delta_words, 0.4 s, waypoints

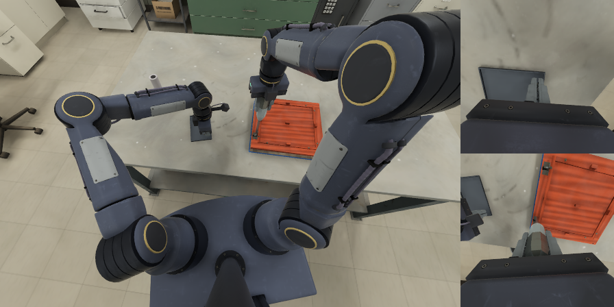R 117 482 433, -1 100 1, 99 1 14, 34. L -102 653 437, 0 100 0, 13 0 -99, 2. Base. Camera 687, 0 89 45, 100 0 0

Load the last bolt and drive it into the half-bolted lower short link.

R down 7 close 33 L right 14 up 27 away 12 tipnear 1 ccw 20 tipright 8 close 1 B500500500
